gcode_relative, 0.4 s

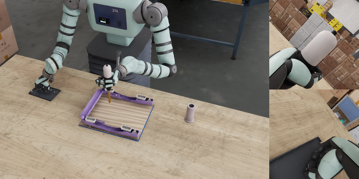R 442 -264 6, 2 10 -99, 28 -96 -9, 2, tips 15 29 90, 15 50 92, 5 36 62. L 530 137 265, 65 -76 1, -76 -65 4, 0, tips 13 -31 102, 17 -37 103, 4 -36 101. Base. Camera 1477 688 1132, -71 -28 -64, -37 93 1

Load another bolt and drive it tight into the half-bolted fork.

T1 G91 G1 X0.7 Y0.8 Z-6.9
